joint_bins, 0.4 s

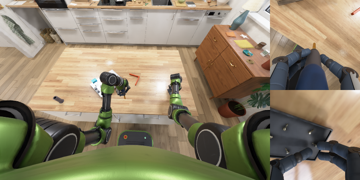R joints 12 25 60 -30 -94 -49, 616 -392 14, 29 -5 -96, 72 66 19, 9, tips 0 -14 130, 12 12 130, -12 12 130. L joints -10 2 131 30 -103 145, 441 105 240, 0 0 -100, 50 -86 -1, 19, tips 0 17 145, 12 -18 146, -12 -20 147. Torso joints 647. Base. Camera 101 2 876, 50 2 -87, 4 -100 0

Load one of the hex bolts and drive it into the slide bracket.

128 129 125 128 131 126 17 128 128 128 128 128 128 128 128 128 128 128 128 128 128 128 9 128 127 128 128 128 128 128 128 127 128 128 128 128
